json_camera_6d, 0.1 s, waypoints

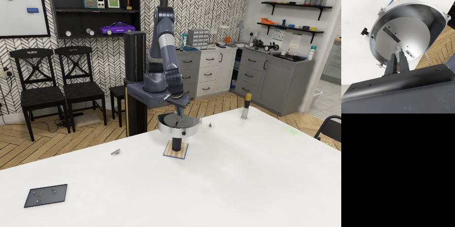R 51 1 1164, 17 72 67, -79 -31 53, 10. Base. Camera 776, 5 -88 -46
{"arm": {"position": [0.051, 0.001, 1.164], "rotation": [-0.586, 0.626, -0.515, -0.791, -0.306, 0.530], "gripper": 0.010}, "base": [0.000, 0.000, 0.000]}

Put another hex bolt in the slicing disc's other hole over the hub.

{"arm": {"position": [0.083, -0.013, 1.179], "rotation": [-0.585, 0.622, -0.521, -0.792, -0.300, 0.531], "gripper": 0.010}, "base": [0.000, 0.001, 0.000]}
